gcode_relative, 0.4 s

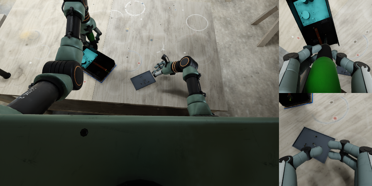R 550 -89 93, 31 61 -73, 81 -57 -13, 9, tips 0 -14 129, 12 12 131, -12 12 131. L 634 260 237, -1 2 -100, 59 -81 -2, 20, tips 0 19 145, 12 -16 146, -12 -19 146. Base. Camera 111 1 830, 36 0 -93, 1 -100 0

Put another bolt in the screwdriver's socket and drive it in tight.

T1 G91 G1 X0.0 Y0.0 Z0.0 A0.0 B0.0 C0.0 S9.0
T2 G91 G1 X-0.5 Y1.3 Z-16.3 A0.0 B0.0 C0.0 S5.1
